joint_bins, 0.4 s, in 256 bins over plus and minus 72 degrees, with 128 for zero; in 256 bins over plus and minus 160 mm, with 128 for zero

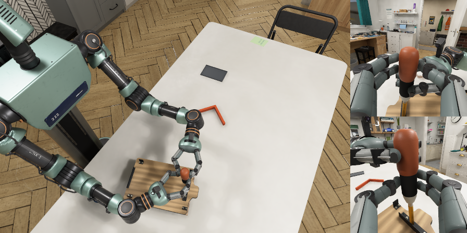R joints 27 -4 73 80 -60 11, 675 1 212, 49 87 0, 87 -49 0, 22, tips 0 -20 145, 12 19 147, -12 19 147. L joints 35 -1 68 84 -71 15, 673 9 258, 32 -95 -1, -95 -32 1, 28, tips 0 22 144, 12 -22 146, -12 -23 146. Torso joints 671. Base. Camera 833 -250 1088, -32 46 -83, 86 51 -5

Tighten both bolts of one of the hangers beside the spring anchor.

122 128 137 126 127 131 14 128 128 128 128 128 128 128 128 128 122 128 137 126 128 132 26 128 128 128 128 128 128 128 128 128 128 128 128 128
